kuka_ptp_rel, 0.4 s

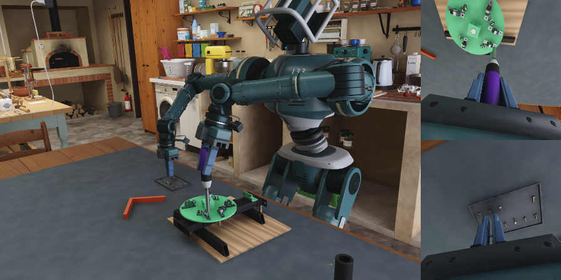R joints 61 82 -92 106 -103 63 -146, 347 -431 34, -1 0 -100, 12 99 0, 7. L joints 102 27 -102 93 -96 71 -124, 545 75 242, 33 -7 -94, 22 98 0, 29. Torso joints 400. Base. Camera 1094 800 584, -60 -75 -28, -77 63 -5

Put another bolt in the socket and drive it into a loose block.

R: PTP_REL {A1 -0.36, A2 -0.43, A3 -0.15, A4 -0.60, A5 -0.14, A6 -0.51, A7 -0.07}
R: GRIP(8.6)
L: GRIP(0.0)
